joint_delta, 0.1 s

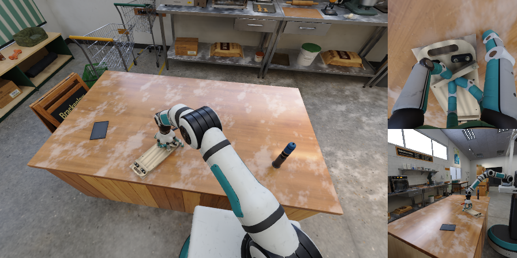R joints -41 67 68 3 43 -131, 557 446 21, 1 5 -100, -99 17 0, 11, tips 0 -14 132, 90 -29 145, 8 10 133, -8 10 133, -92 -30 144. Torso joints 720. Base. Camera 18 201 900, 61 9 -78, 15 -99 0

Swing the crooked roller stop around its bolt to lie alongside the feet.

R503504491496504563489t500503497i500500500m500496498r500497498l500500500 B500500500
